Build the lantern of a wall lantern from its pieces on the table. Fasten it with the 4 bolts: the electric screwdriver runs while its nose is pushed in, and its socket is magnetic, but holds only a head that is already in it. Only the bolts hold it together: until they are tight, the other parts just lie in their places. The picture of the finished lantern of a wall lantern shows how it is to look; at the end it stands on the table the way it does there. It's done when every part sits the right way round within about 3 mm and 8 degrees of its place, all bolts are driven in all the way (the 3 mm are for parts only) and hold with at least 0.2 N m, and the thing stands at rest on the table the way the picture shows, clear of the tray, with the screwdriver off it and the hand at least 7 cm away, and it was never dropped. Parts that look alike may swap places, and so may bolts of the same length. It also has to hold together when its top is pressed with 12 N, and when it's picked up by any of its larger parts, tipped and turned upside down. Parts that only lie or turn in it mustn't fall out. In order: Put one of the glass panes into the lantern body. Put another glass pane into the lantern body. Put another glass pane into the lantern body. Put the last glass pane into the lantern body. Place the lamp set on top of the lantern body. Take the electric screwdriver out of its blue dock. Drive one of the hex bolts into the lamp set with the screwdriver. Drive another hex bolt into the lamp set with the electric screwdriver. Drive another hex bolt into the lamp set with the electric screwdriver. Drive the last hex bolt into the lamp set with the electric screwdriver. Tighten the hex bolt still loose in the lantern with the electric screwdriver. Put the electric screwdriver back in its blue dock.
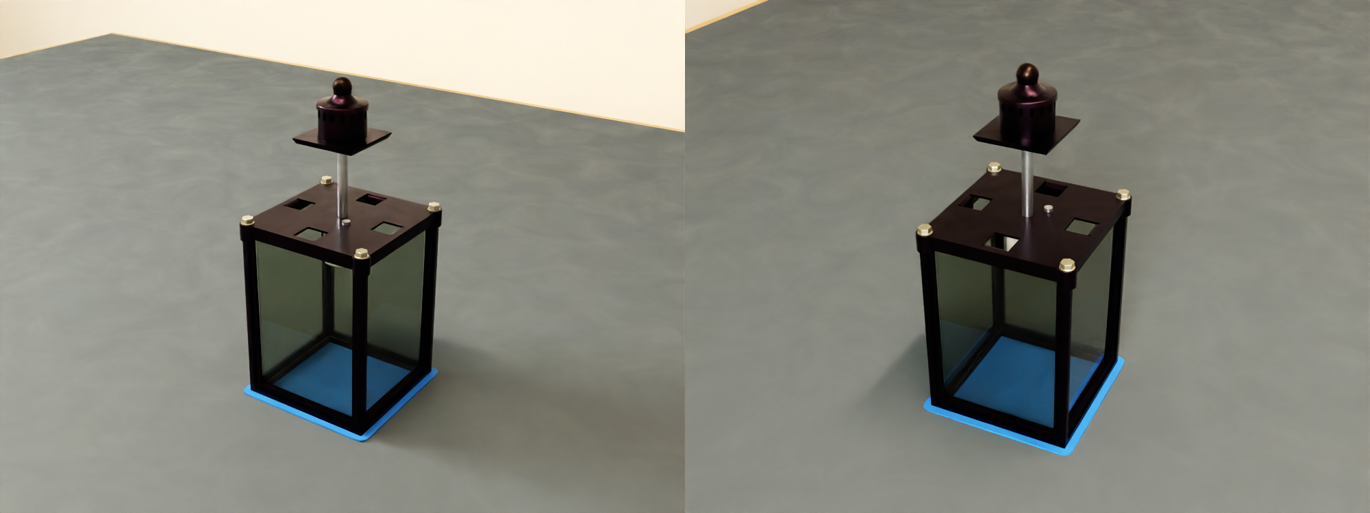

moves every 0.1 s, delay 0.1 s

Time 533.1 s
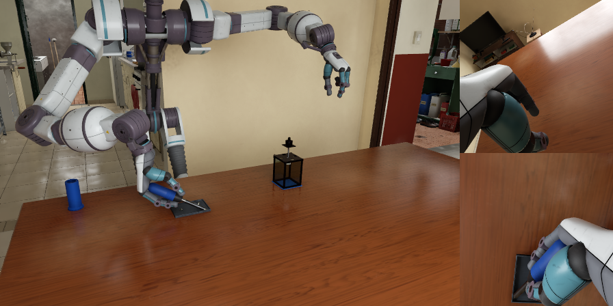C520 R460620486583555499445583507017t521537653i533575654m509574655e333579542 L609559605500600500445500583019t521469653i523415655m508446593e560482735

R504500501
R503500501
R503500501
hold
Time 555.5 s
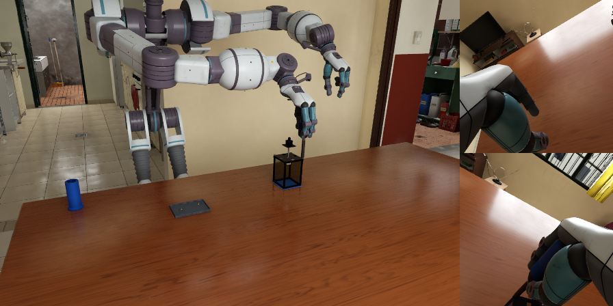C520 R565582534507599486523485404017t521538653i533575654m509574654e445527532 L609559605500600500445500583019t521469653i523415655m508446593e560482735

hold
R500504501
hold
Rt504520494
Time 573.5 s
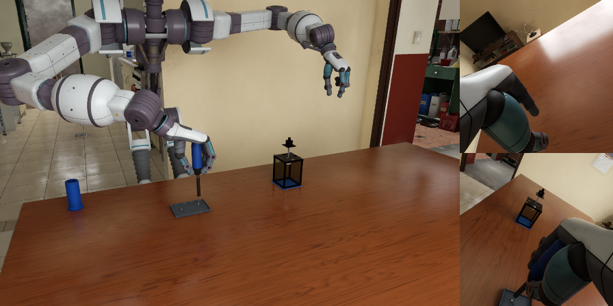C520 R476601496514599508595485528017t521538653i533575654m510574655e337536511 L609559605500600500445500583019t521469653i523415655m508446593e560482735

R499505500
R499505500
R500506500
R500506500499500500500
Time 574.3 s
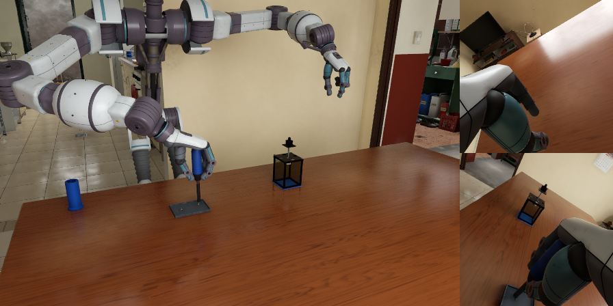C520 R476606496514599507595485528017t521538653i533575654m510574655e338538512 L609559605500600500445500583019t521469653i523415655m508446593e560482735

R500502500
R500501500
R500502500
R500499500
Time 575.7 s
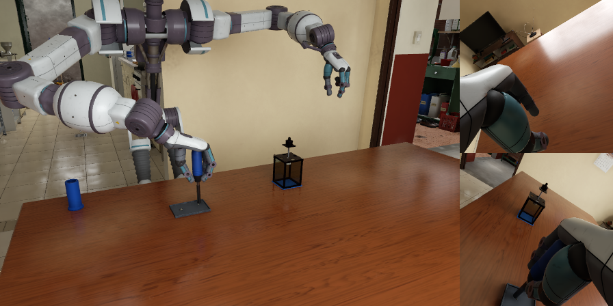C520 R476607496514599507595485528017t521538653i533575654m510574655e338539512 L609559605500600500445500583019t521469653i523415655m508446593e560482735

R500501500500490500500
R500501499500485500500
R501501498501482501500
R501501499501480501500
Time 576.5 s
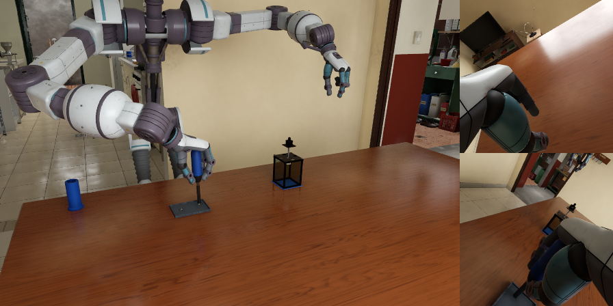C520 R475607495511599513573483566017t522538653i533576654m510574655e351542510 L609559605500600500445500583019t521469653i523415655m508446593e560482735

R502501500500479501500
R502500499500479501500
R502500500500478501500e533494495
R501500500500478501500
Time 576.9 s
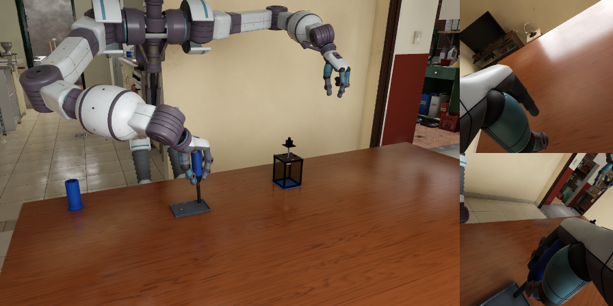C520 R476607495507599515551483584017t522538653i533576654m510574655e362541509 L609559605500600500445500583019t521469653i523415655m508446593e560482735

R501500500499479501500
R501501500499479501500
R502500500499479502500t503521494
R501500500500479502500e533491499
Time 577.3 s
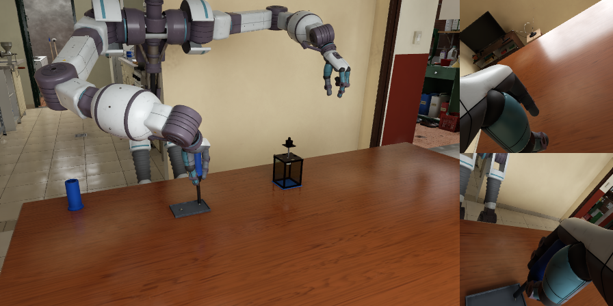C520 R476607496503599516525484596017t522538653i533576654m510574655e374539508 L609559605500600500445500583019t521469653i523415655m508446593e560482735

R501500500500479501500
R501500499499481501500
R502500500499484501500t503521493m499492496
R501499500499490501500
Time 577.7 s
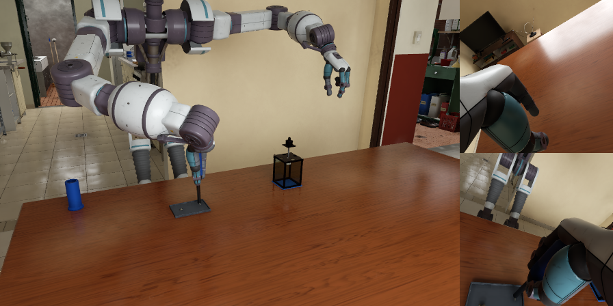C520 R476607496499599516501484599017t522538653i533576654m510574655e385537508 L609559605500600500445500583019t521469653i523415655m508446593e560482735

R500497500500495501500i498486495
R499490499
R500484500
R500482500e497489496
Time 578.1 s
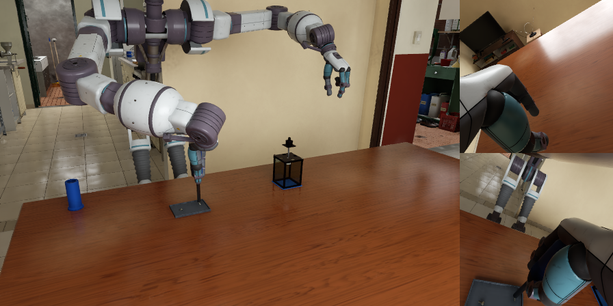C520 R476605495496599516492484598017t521538653i534575654m509574655e389536508 L609559605500600500445500583019t521469653i523415655m508446593e560482735

R500485501
R500491500
hold
hold
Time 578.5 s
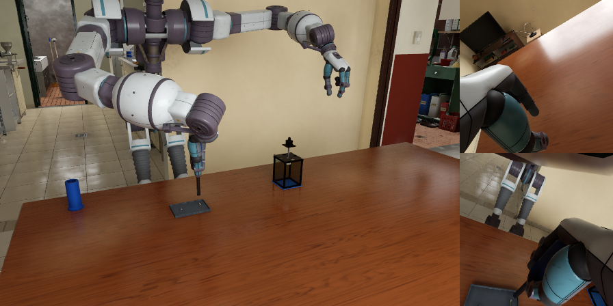C520 R476600496496599515492484598017t521538653i534575654m509574655e388532507 L609559605500600500445500583019t521469653i523415655m508446593e560482735

R500499500
hold
hold
hold
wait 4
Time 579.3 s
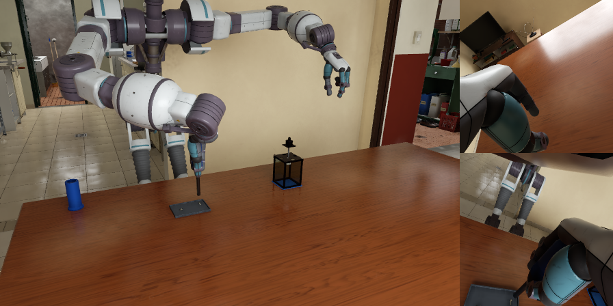C520 R476600496496599516492484598017t521538653i534575654m509574655e388532507 L609559605500600500445500583019t521469653i523415655m508446593e560482735

hold
hold
Rm500493497
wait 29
R500499500500501500500
R499499500500507500500
R499499500500513500500
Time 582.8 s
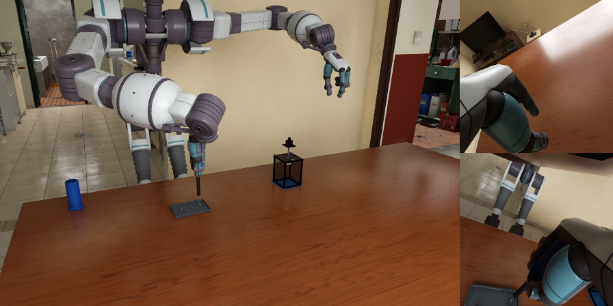C520 R476600496496599516493484598017t521538653i534575654m510574655e388533507 L609559605500600500445500583019t521469653i523415655m508446593e560482735

R498500500500519500500
R499499500500524500500
R498499500500527499500e461506500
R499499500500529499500
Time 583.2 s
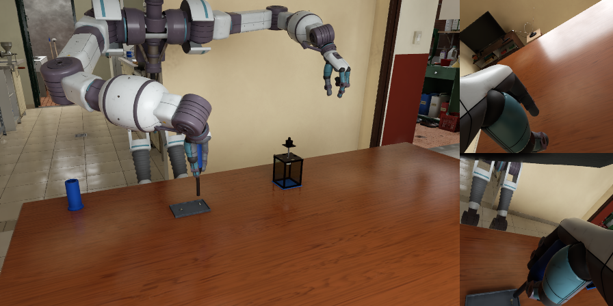C520 R476600495499599516520485597017t521538653i534575654m510574655e379535507 L609559605500600500445500583019t521469653i523415655m508446593e560482735

R498499501500530499500
R498499501500530499500e456506504
R498499501500529499500
R499499500500528498500
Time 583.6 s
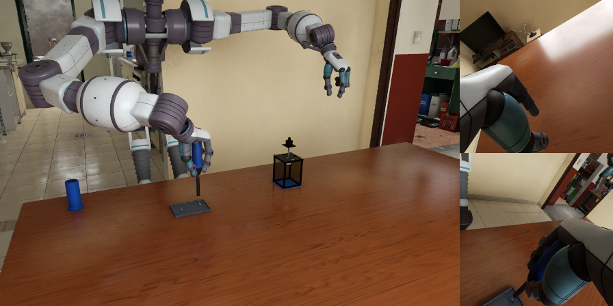C520 R476600496505599514557486581017t521538653i534575654m510574655e363537507 L609559605500600500445500583019t521469653i523415655m508446593e560482735

R499499501501525498500e465502505
R499499501501520498500i497485495
R499498501500514499500
R499499501500509499500
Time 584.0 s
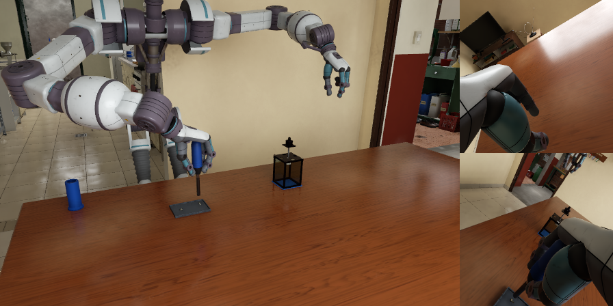C520 R476600496510599512579484559017t521538653i534575654m510574655e349538509 L609559605500600500445500583019t521469653i523415655m508446593e560482735

hold
hold
hold
hold
hold
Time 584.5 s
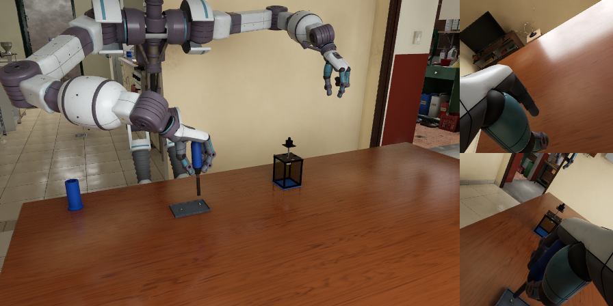C520 R476600496512599512582484555017t521538653i534575654m510574655e346538510 L609559605500600500445500583019t521469653i523415655m508446593e560482735

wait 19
R500501500
R500503499
R500505500
R500505500
R500506501499500500500t504521494
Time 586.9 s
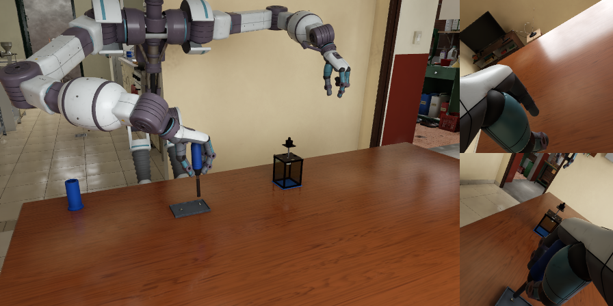C520 R476601496512599512582484555017t521538653i534575654m510574655e346539510 L609559605500600500445500583019t521469653i523415655m508446593e560482735

R500505500
R500505500
R500505499t504521493
R501506500
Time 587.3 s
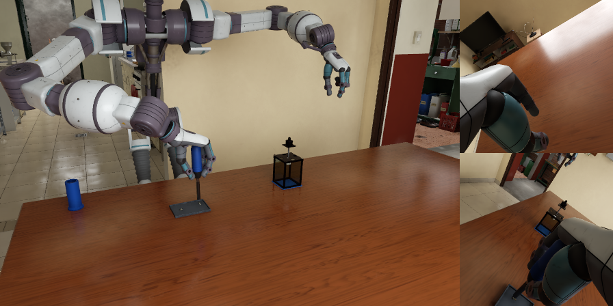C520 R476604496512599511582484555017t522537653i534575654m510574655e347540510 L609559605500600500445500583019t521469653i523415655m508446593e560482735

R501504500
R500502500
R500501500
R500502500
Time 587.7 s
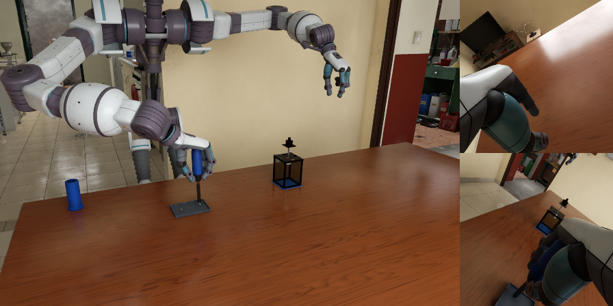C520 R476606495512599511582484555017t522538653i534575654m510574655e347541511 L609559605500600500445500583019t521469653i523415655m508446593e560482735

R501502500
R500502500
R500499500
hold
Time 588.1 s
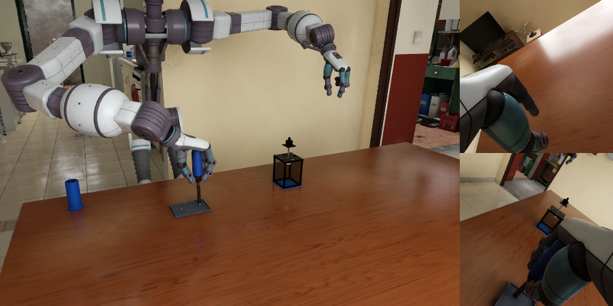C520 R476607495512599511582484555017t522538653i534575654m510574655e347541511 L609559605500600500445500583019t521469653i523415655m508446593e560482735

Rt503521494
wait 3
Rt503521493
hold
R500500501
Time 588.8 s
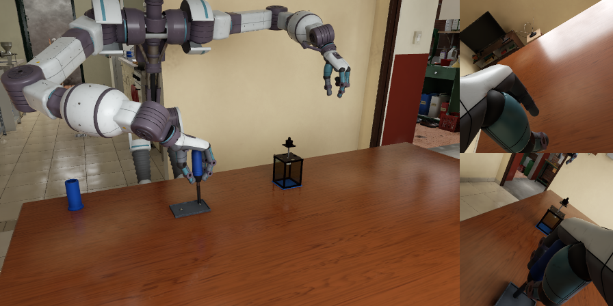C520 R476607495512599511582484555017t522538653i534575654m510574655e347541511 L609559605500600500445500583019t521469653i523415655m508446593e560482735

hold
R500500500500496500500
R501500499500491500500
R501500499500485500500
R501500499500481500500
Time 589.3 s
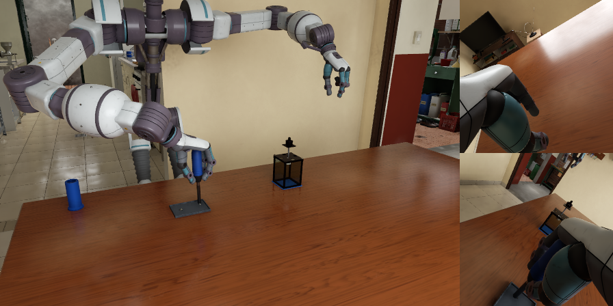C520 R476607496511599511579484559017t522538653i534575654m510574655e349542511 L609559605500600500445500583019t521469653i523415655m508446593e560482735

R501501499500480500500
R501501499500480501500
R501501500500481501500e528495495
R502500500500484501500
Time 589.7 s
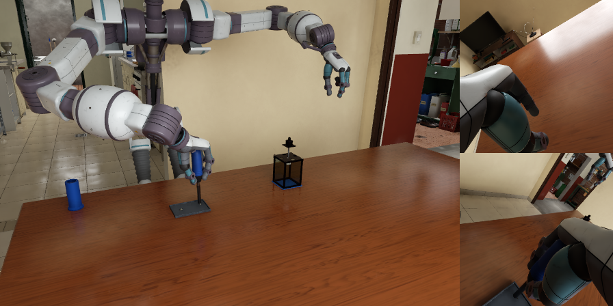C520 R476607495508599514558484580017t522538653i534575654m510574655e359542509 L609559605500600500445500583019t521469653i523415655m508446593e560482735

R501499500500490501500
R500496500
R499490500
R500483500
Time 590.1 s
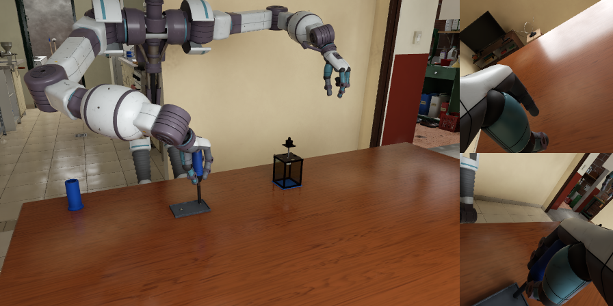C520 R476606496506599515548484586017t522538653i534575654m510574655e366541508 L609559605500600500445500583019t521469653i523415655m508446593e560482735

R500481500
R500485500
R500491499
hold
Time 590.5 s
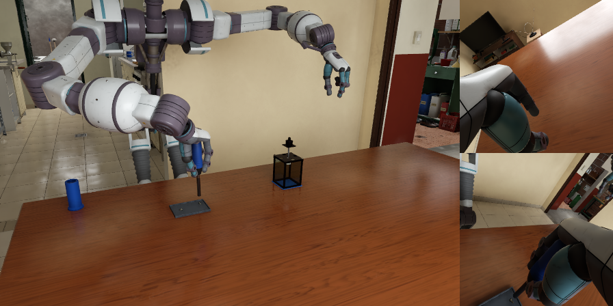C520 R476600496506599515548484586017t522538653i534575654m510574655e365538508 L609559605500600500445500583019t521469653i523415655m508446593e560482735

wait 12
Ri497485494
hold
hold
hold
hold
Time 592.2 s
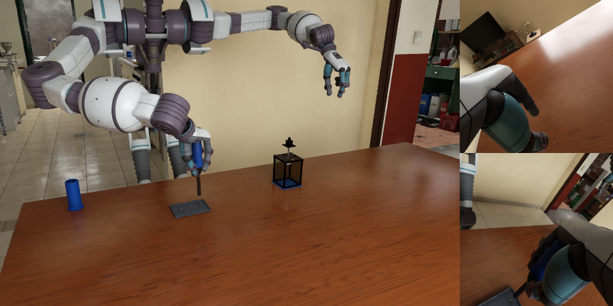C520 R476600495506599515548484586017t522537653i534575654m510574655e365538507 L609559605500600500445500583019t521469653i523415655m508446593e560482735

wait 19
R499499502498498500500
R498500507494494499500e496493498
R496500512489489498500
R494500517485485497500
R492502520483483496500
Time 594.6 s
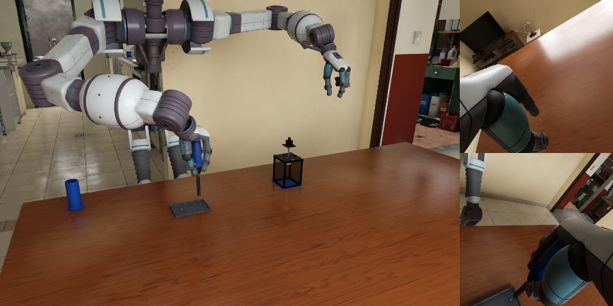C520 R476600497506599510544488589017t521537653i534575654m510574655e363536507 L609559605500600500445500583019t521469653i523415655m508446593e560482735

R491503520481481496500
R489504520480480496500
R488505520479479496500e484489498
R486508519480479497500
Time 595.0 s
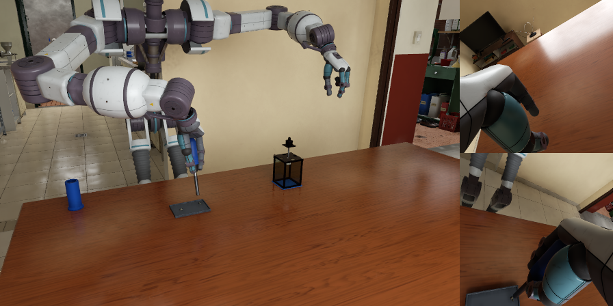C520 R472601504513598484517514598017t522538653i534575654m510574655e357534506 L609559605500600500445500583019t521469653i523415655m508446593e560482735

R486509517480480497500
R485511515480480497500
R484511513480480496500
R483512511480480496500
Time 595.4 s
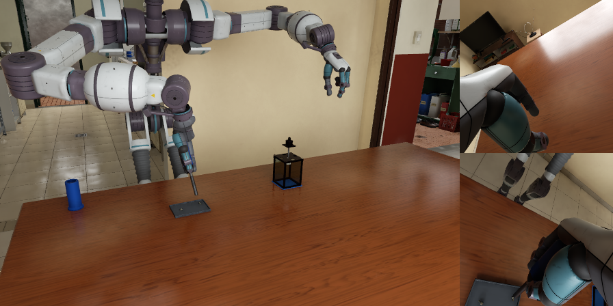C520 R467605510526589462491541591017t522538653i534575654m510574655e350531506 L609559605500600500445500583019t521469653i523415655m508446593e560482735

R483513510480480496500
R483513508480480496500
R483513507480480497500e478499505
R484514505481482497500
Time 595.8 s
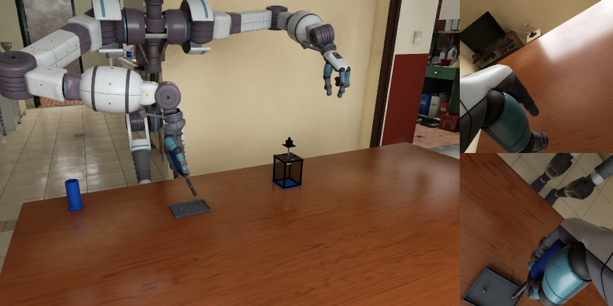C520 R461610513544574449472566570017t522538653i534575654m510574655e342531508 L609559605500600500445500583019t521469653i523415655m508446593e560482735

R486515504484484497500
R490514502488488498500
R493512500492492499500t502520494
R497509499495495499500
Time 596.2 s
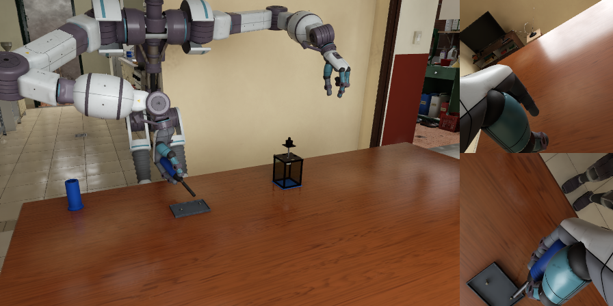C520 R456615514559559445462581545017t522538653i533575654m510574655e334533511 L609559605500600500445500583019t521469653i523415655m508446593e560482735

R499506499498498500500
R500504500m499493497
hold
hold
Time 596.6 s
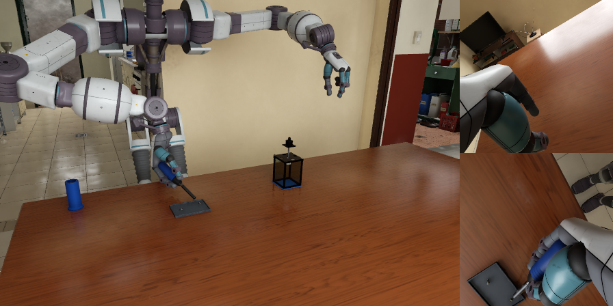C520 R456618513562556445460583540017t521538653i533575654m509574655e333534512 L609559605500600500445500583019t521469653i523415655m508446593e560482735

Rt503520494
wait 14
R501499499
R502500498
R504500497
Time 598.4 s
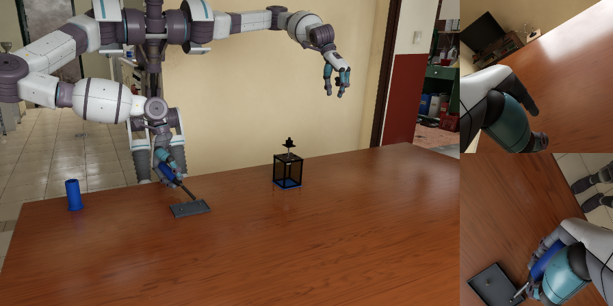C520 R456618513562556445460583540017t521538653i533575654m509574655e333534512 L609559605500600500445500583019t521469653i523415655m508446593e560482735

R504501497
R505500496
R504501496
R504501496
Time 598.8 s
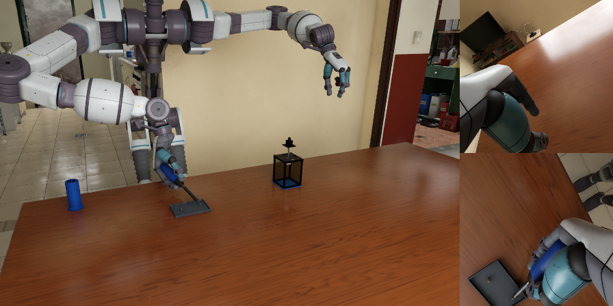C520 R458618512562556445460583540017t521538653i533575654m509574655e334534511 L609559605500600500445500583019t521469653i523415655m508446593e560482735

R502502497500499500500
R502502498
R500502499
R500502500
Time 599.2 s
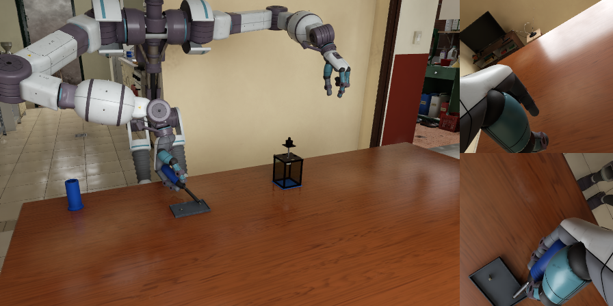C520 R459619511563556446460583540017t521538653i533575654m509574655e335534511 L609559605500600500445500583019t521469653i523415655m508446593e560482735

R500502500
hold
R500501500
R500502501
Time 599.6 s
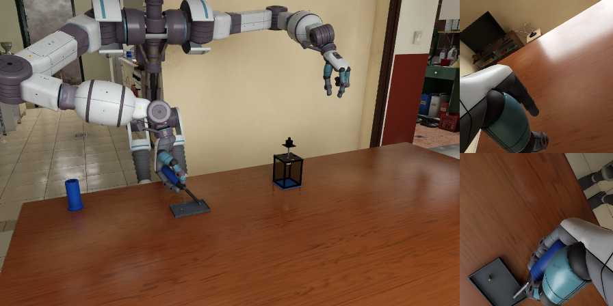C520 R459620511563556446460583539017t521538653i533575654m509574655e336535511 L609559605500600500445500583019t521469653i523415655m508446593e560482735

R500499500
Ri498486495
hold
R500500500
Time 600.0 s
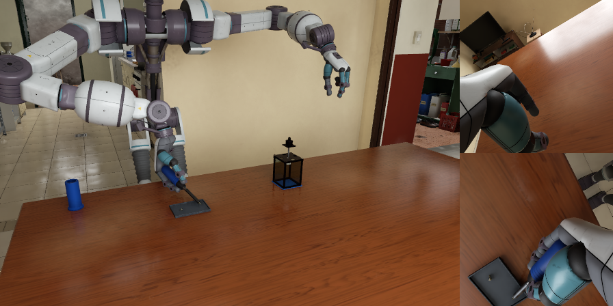C520 R459620511563556445460583539017t521538653i534575654m509574655e336535511 L609559605500600500445500583019t521469653i523415655m508446593e560482735

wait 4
R500500500
R501501500500500501500
R501501499499499502500t504521494
R502500498497499503500
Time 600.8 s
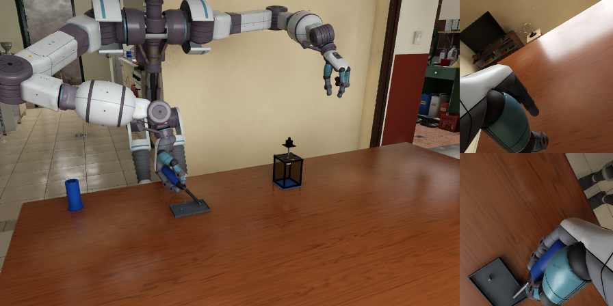C520 R460620511562556445460583539017t521537653i534575654m509574655e336535511 L609559605500600500445500583019t521469653i523415655m508446593e560482735

R503500497496498504500
R504500497496497504500
R504500497495497505500
R505500497494496506500
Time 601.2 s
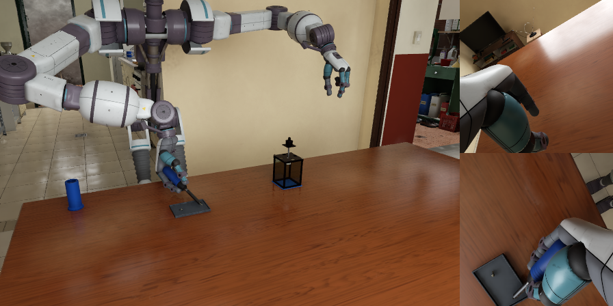C520 R461620509562555444455583533017t521537653i534575654m509574655e339535510 L609559605500600500445500583019t521469653i523415655m508446593e560482735

R506500497494496507500
R506500496493496507500
R505500496493496506500
R505500495493494506500
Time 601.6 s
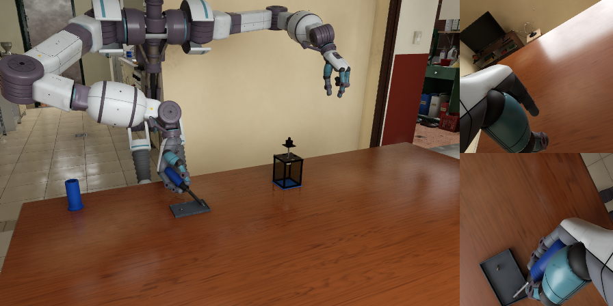C520 R463620508561555442447582522017t521537653i534575654m509574655e345534508 L609559605500600500445500583019t521469653i523415655m508446593e560482735

R504500496494495506500
R504500497495497505500
R505500500497500504500
R506500502498504503500
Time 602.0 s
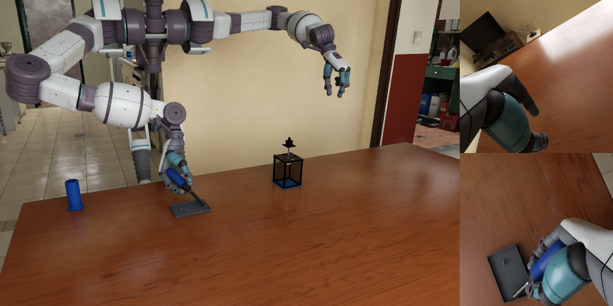C520 R464620507561554441440580512017t521537653i534575654m509574655e351534507 L609559605500600500445500583019t521469653i523415655m508446593e560482735

R508500503497504504500
R507500501496502505500
R505500498495499506500
R503500496494497506500t502521493i497485494
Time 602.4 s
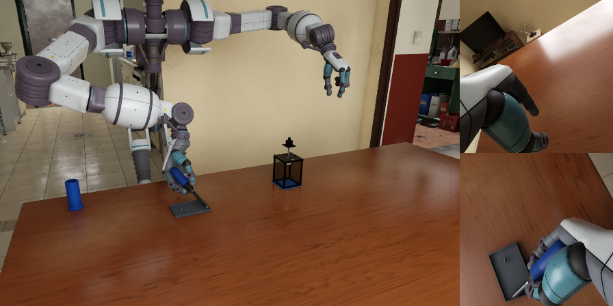C520 R466620507556554437437577510017t522538653i534575654m509574655e358535507 L609559605500600500445500583019t521469653i523415655m508446593e560482735

R503501495494496507500
R503501494494496507500
R503501494496497505500
R503501496
